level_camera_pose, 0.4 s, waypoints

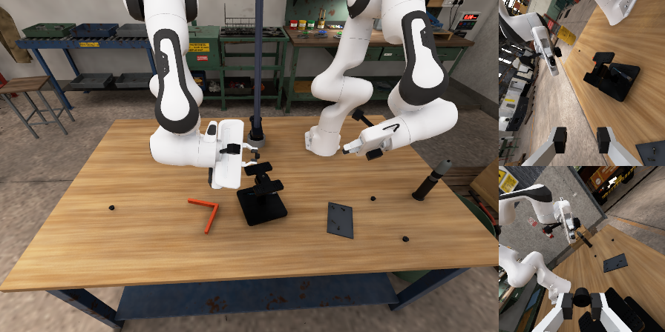R 17 438 504, 99 14 6, -4 66 -75, 19. L 309 437 539, -91 42 -4, 32 76 56, 34. Camera 770, 1 69 72, 100 -1 0
R504610376599514506496566425019 L577609385409542496532576556034

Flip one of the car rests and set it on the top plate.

R515605376600501505503570429015 L555607380402519495511575565037
